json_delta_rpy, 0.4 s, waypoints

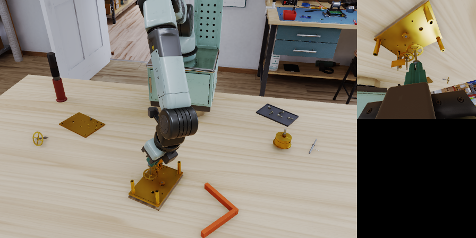R 477 -7 115, -31 -40 -86, 79 -61 0, 3. Camera 1126 196 719, -81 -16 -56, -19 98 0

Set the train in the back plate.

{"arm": {"position": {"x": -0.3, "y": -0.4, "z": -12.5}, "rotation": {"roll": 3.6, "pitch": -1.7, "yaw": -1.5}, "grip": 0.00}}
